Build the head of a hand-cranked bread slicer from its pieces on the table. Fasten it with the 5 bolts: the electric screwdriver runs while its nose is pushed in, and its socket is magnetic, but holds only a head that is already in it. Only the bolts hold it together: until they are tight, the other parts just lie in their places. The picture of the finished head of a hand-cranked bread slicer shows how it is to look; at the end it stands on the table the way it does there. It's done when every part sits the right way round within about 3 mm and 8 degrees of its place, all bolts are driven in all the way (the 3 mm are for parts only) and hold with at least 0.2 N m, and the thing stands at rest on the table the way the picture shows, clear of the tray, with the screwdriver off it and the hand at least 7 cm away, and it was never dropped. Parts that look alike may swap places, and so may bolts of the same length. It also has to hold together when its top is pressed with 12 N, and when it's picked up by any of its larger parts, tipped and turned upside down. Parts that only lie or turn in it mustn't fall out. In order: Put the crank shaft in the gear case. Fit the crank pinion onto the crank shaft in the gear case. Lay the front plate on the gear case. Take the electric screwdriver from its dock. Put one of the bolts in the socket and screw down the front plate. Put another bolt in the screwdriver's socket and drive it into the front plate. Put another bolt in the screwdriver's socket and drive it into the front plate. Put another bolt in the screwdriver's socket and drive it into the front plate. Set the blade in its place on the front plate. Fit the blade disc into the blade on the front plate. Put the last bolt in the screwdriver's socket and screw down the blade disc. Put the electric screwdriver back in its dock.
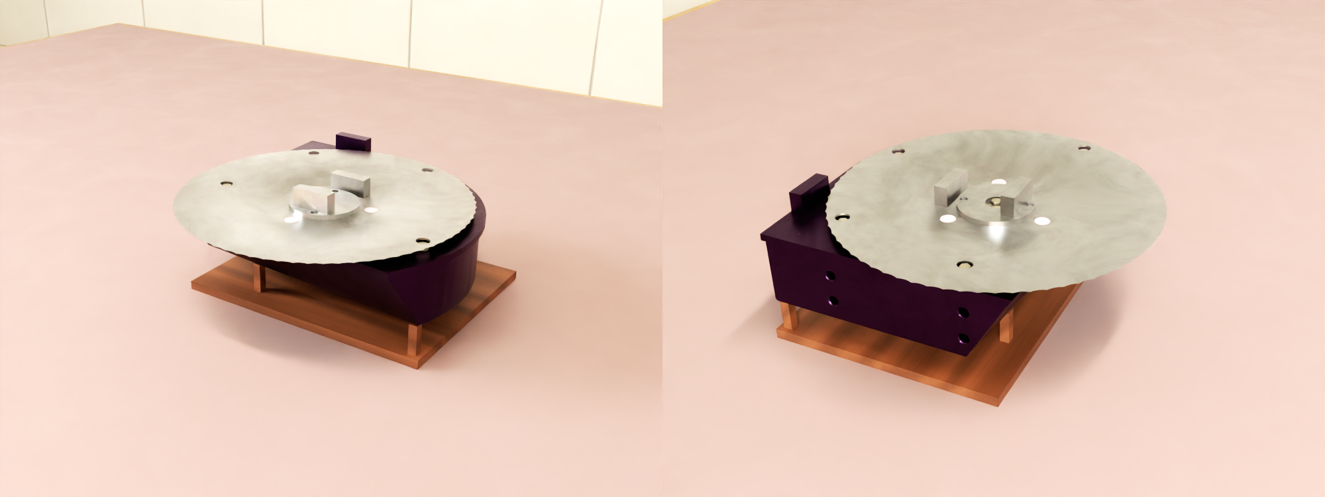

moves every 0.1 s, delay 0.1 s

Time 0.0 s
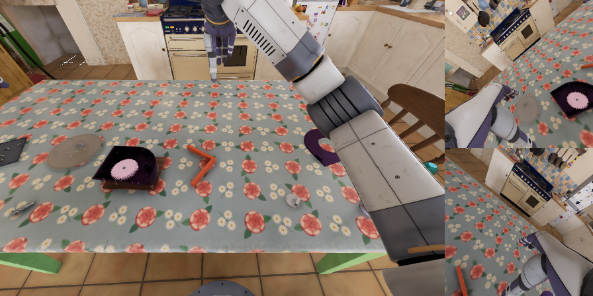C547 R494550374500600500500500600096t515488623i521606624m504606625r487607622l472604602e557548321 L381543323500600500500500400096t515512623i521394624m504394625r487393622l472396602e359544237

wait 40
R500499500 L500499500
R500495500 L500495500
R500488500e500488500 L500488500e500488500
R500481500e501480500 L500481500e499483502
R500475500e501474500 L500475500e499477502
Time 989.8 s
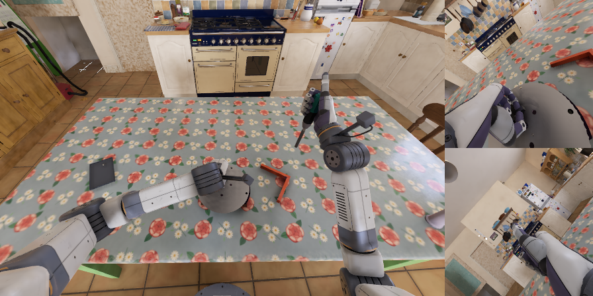C547 R556566368425487565566483573000t568594579i522540570m505535566r489533564l473536566e585631257 L500639339506600505490506401000t519462606i519443607m507455563r490457556l478458551e416612290

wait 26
Lt501481485
hold
hold
hold
hold
hold
hold
hold
hold
hold
hold
hold
hold
hold
hold
hold
hold
hold
hold
hold
hold
hold
hold
hold
hold
L500500499
L499502499500499500500
L498504500
L498504500
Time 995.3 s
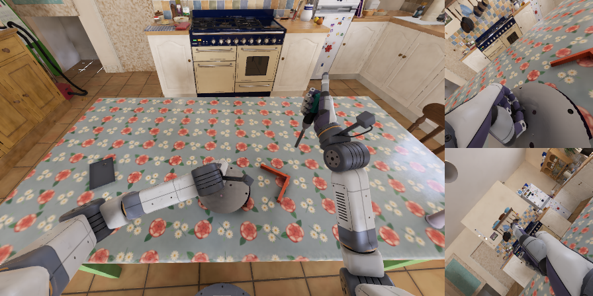C547 R556566368425487565566483573000t568594579i522540570m505535566r489533564l473536566e585631257 L500640338506600505491506401000t519462606i519443607m507455563r490457556l478458551e416612290

L499502500500500501500
L500501500
L501500501
L500500501
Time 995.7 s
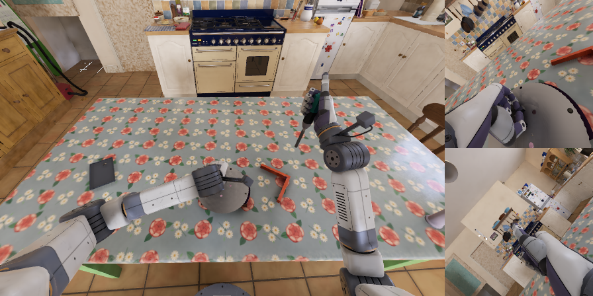C547 R556566368425487565566483573000t568594579i522540570m505535566r489533564l473536566e585631257 L500641339505600505491506401000t519461606i519443607m507455563r490457556l478458551e416613290

Lt501481486
L499500501
hold
L500501501499500500500
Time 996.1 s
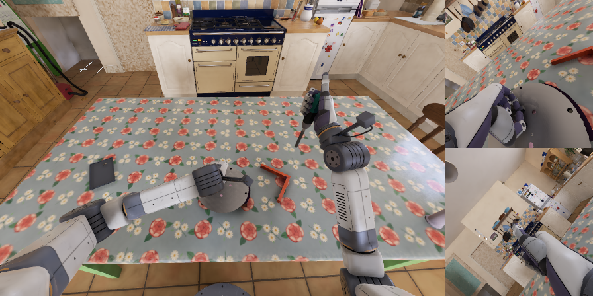C547 R556566368425487565566483573000t568594579i522540570m505535566r489533564l473536566e585631257 L500642339505600505491506401000t519461606i519443607m507455563r490457556l478458551e416613290

L500501501497500500500
L500501501496499500500
L499501501496499501500
L500501500496501501500
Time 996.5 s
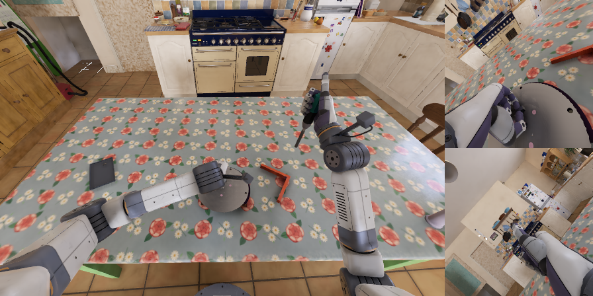C547 R556566368425487565566483573000t568594579i522540570m505535566r489533564l473536566e585631257 L500642339505600501492502400000t518461606i519443607m507455563r490457556l478458551e416613290

L500502500496502501500
L500502499497500500500
L499502499498498500500i504519487
L500502499499500500500
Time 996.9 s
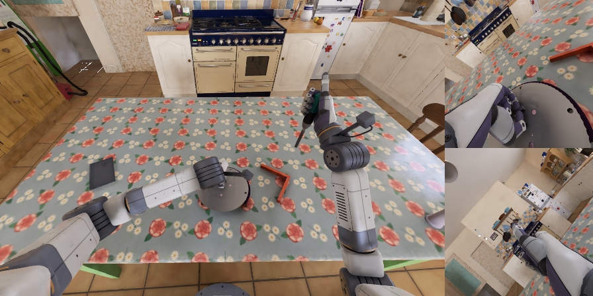C547 R556566368425487565566483573000t568594579i522540570m505535566r489533564l473536566e585631257 L500642339505600497491497400000t518461606i519443607m507455563r490457556l478458551e417612291

L500503500499503500500
L500503500499501500500
L499503499500498501500
L499502499
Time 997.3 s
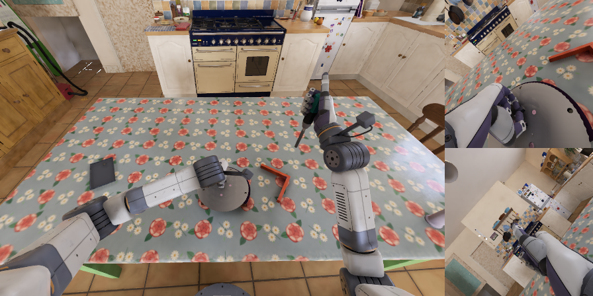C547 R556566368425487564566483573000t568594579i522540570m505535566r489533564l473536566e585631257 L500642339505600496491496400000t518462606i519443607m507455563r490457556l478458551e418612292

L499502499499500500500
hold
hold
hold
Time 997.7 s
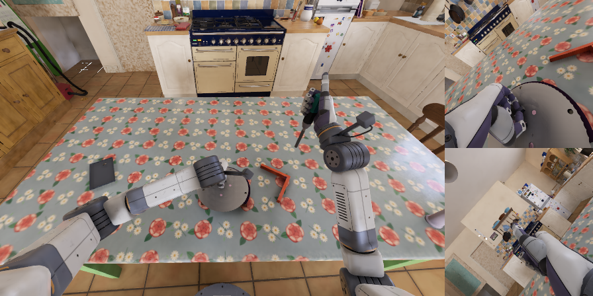C547 R556566368425487565566483573000t568594579i522540570m505535566r489533564l473536566e585631257 L500642339504600496491496400000t518462606i519443607m507455563r490457556l478458551e418612291

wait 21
Li504519486
hold
hold
hold
hold
hold
hold
hold
hold
hold
hold
hold
hold
hold
hold
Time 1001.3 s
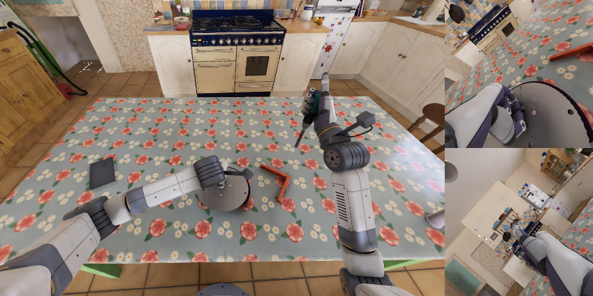C547 R556566368425487565566483573000t568594579i522540570m505535566r489533564l473536566e585631257 L500642339504600496491496400000t518461605i519443607m507455563r490457556l478458551e418612291

hold
hold
hold
hold
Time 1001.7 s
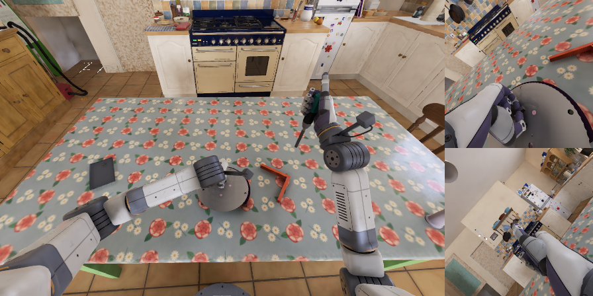C547 R556566368425487565566483573000t568594579i522540570m505535566r489533564l473536566e585631257 L500642339504600496491496400000t518461605i519443607m507455563r490457556l478458551e418612291

hold
hold
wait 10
L500502500501500500500
L500501499502500500500
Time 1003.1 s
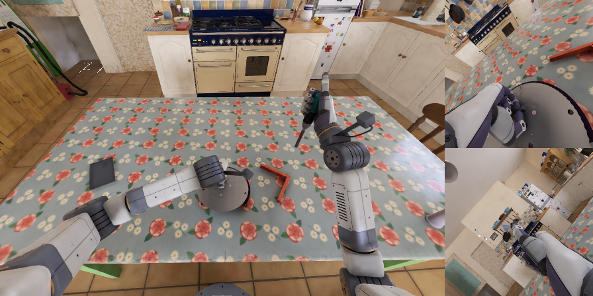C547 R556566368425487565566483573000t568594579i522540570m505535566r489533564l473536566e585631257 L500642339504600496491496400000t518461605i519443607m507455563r490457556l478458551e418612291

L500501499503500500500t501481487
L501501499503500500500
L501501499502499500500
L500501499501499500500
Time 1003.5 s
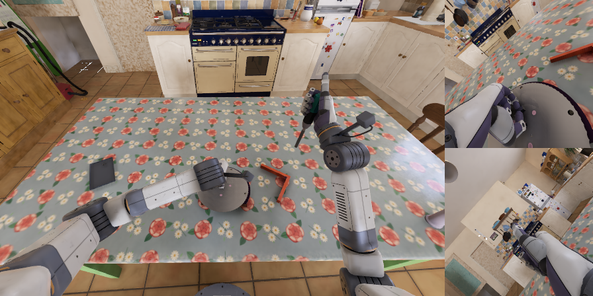C547 R556566368425487565566483573000t568594579i522540570m505535566r489533564l473536566e585631257 L500642339504600499491500400000t518462606i519443607m507455563r490457556l478458551e417613291

L500501499500498500500
hold
L500502500
L500502500500502500500
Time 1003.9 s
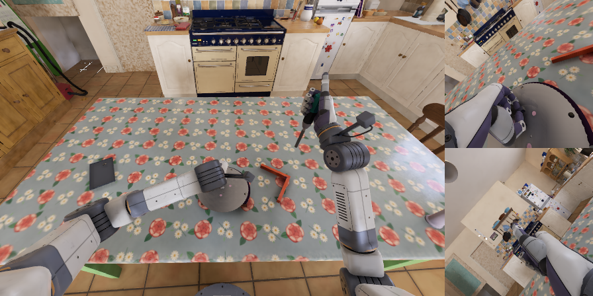C547 R556566368425487565566483573000t568594579i522540570m505535566r489533564l473536566e585631257 L500642339504600500494501400000t518462605i519443607m507455563r490457556l478458551e418613290

L500502500500503500500
L501502499500504500500
hold
L499502499500500500500
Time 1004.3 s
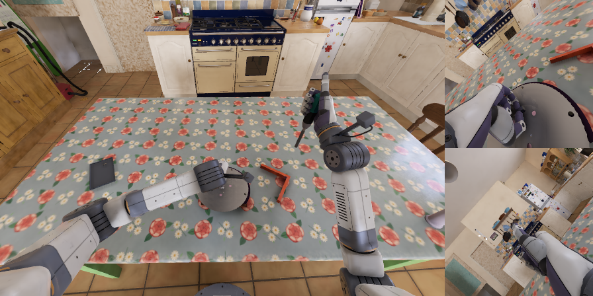C547 R556566368425487565566483573000t568594579i522540570m505535566r489533564l473536566e585631257 L500642339504600500490501400000t518462605i519443607m507455563r490457556l478458551e417613291

L499502499499497501500
L498502500499496501500
L499502500
L500502500500502500500
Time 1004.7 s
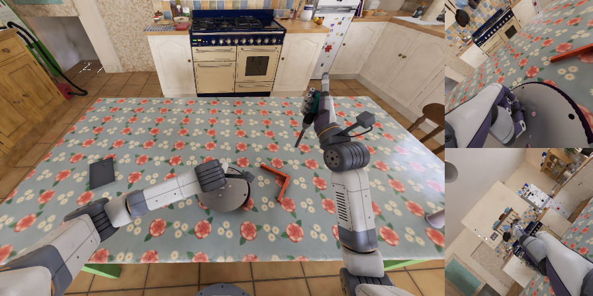C547 R555566368425487565566483573000t568594579i522540570m505535566r489533564l473536566e585631257 L500642339504600500493500400000t518462605i519443607m507455563r490457556l478458551e418613291

L500503500499503500500
hold
L499503501e498498502
L499503500500499500500
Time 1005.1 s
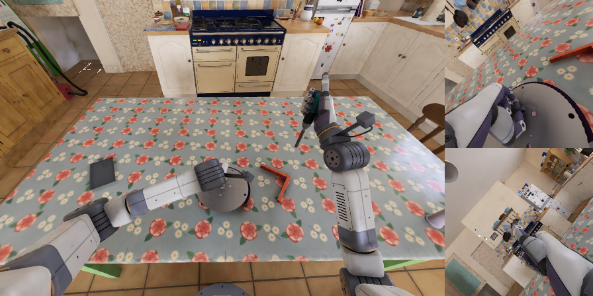C547 R556566368425487564566483573000t568594579i522540570m505535566r489533564l473536566e585631257 L500642339504600499491500400000t518462605i519443607m507455563r490457556l478458551e418613291

hold
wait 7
Lt502481487
hold
hold
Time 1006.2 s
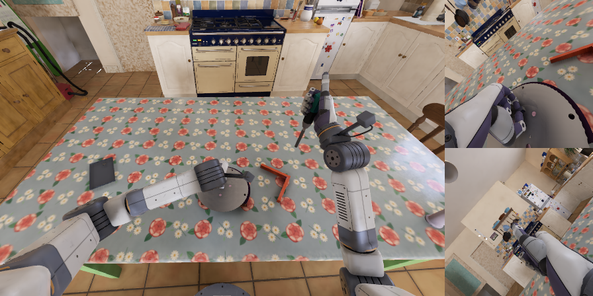C547 R556565368425487565566483573000t568594579i522540570m505535566r489533564l473536566e585631258 L500642339504600500492500400000t518462605i519443607m507455563r490457556l478458551e417612291

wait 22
Lt503481488
hold
hold
hold
hold
hold
hold
hold
hold
hold
hold
hold
hold
hold
hold
hold
hold
hold
hold
hold
hold
L499503500500499500500
L499503500501498500500
L499503499502497500500
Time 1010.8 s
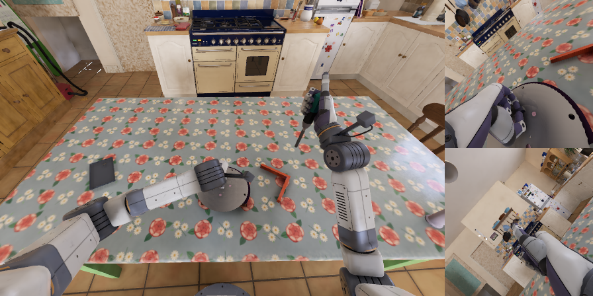C547 R556565368425487564566483573000t568594579i522540570m505535566r489533564l473536566e585631258 L500642339504600500493500400000t518462605i519443607m507455563r490457556l478458551e417612291

L499503499502496501500
L499502499501496501500
L499502500501497500500
L499502500501497500500
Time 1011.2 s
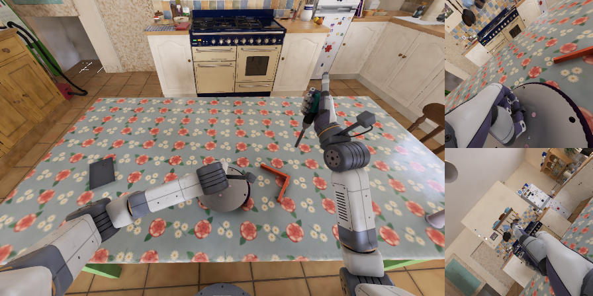C547 R555565368425487565566483573000t568594579i522540570m505535566r489533564l473536566e585631257 L500642339504600503497503400000t518462605i519443607m507455563r490457556l478458551e419613291

L498502500501497500500
hold
L499502500
hold
L500502500499501500500
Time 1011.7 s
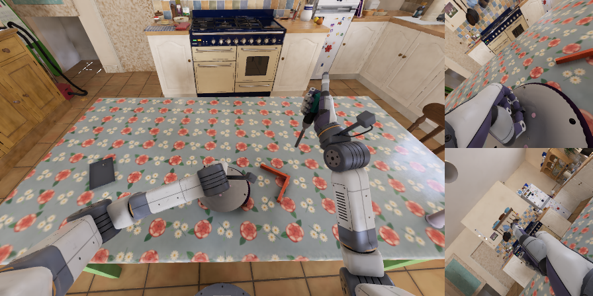C547 R555565368425487565566483573000t568594579i522540570m505535566r489533564l473536566e585631257 L500642339504600504500504400000t518462605i519443607m507455563r490457556l478458551e419614290

L500502499499503500500
L500502499500503500500
hold
L499503498500499500500
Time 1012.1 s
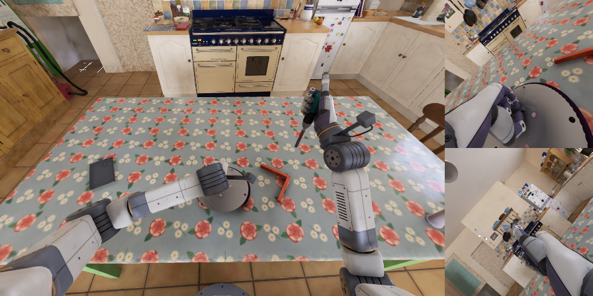C547 R556565368425487565566483573000t568594579i522540570m505535566r489533564l473536566e585631257 L500642339504600504497504400000t518462605i519443607m507455563r490457556l478458551e419613290

L499502499499497500500
L498502499499497501500
L499502500499500501500
L500502500499503500500
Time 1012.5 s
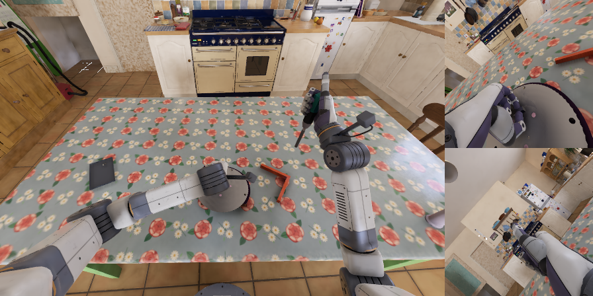C547 R555565368425487565566483573000t568594579i522540570m505535566r489533564l473536566e585631257 L500642339504600503500503400000t518462605i519443607m507455563r490457556l478458551e419614290

L499502500500502500500t504481488
L499502500500500500500
hold
L499503500500499500500
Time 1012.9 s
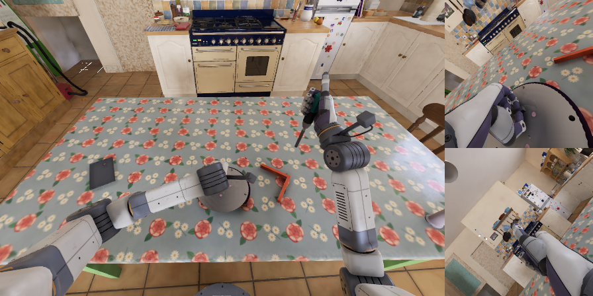C547 R556565368425487565566483573000t568594579i522540570m505535566r489533564l473536566e585631257 L500642339504600503498503400000t518462605i519443607m507455563r490457556l478458551e419614290

hold
hold
hold
hold
hold
hold
hold
Li504519485
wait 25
Lt505481489
hold
hold
hold
hold
hold
hold
hold
hold
hold
hold
hold
hold
hold
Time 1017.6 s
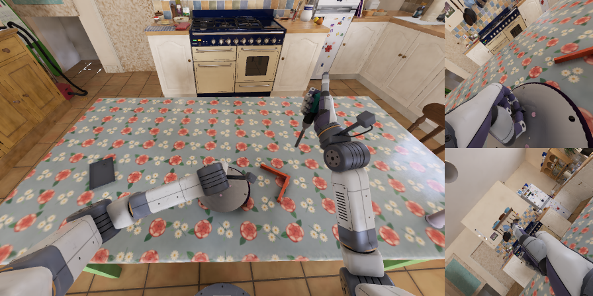C547 R556565368425487565566483573000t568594579i522540570m505535566r489533564l473536566e585631258 L500642339504600503498503400000t518462605i519443607m507455563r490457556l478458551e419614290

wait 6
L499501500
L499499500
L499498499501499500500
L499497499503498500500
L499497499505498500500
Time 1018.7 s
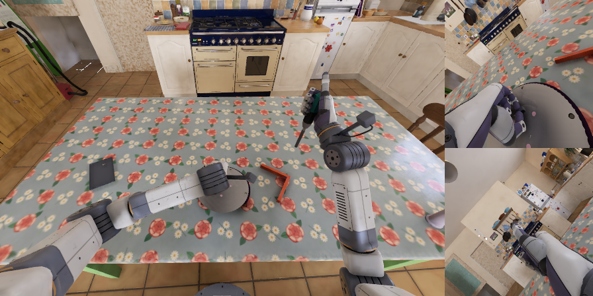C547 R556566368425487565566484573000t568594579i522540570m505535566r489533564l473536566e585631257 L500642339504600504499504400000t518462606i519443607m507455563r490457556l478458551e419614290

L500497499506498500500
L500498499505498500500
L501498499505499500500
L501498499504499500500
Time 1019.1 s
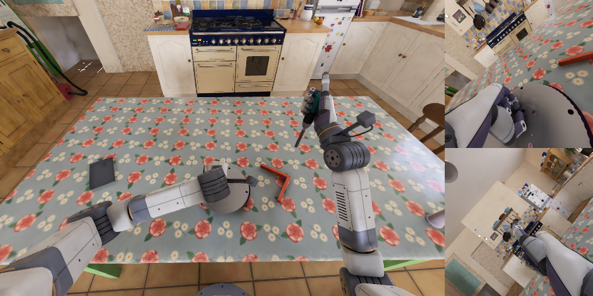C547 R556565368425487565566483573000t568594579i522540570m505535566r489533564l473536566e585631257 L499641339503599511502511401000t519462606i519443607m507455563r490457556l478458551e419614289

hold
hold
hold
hold
hold
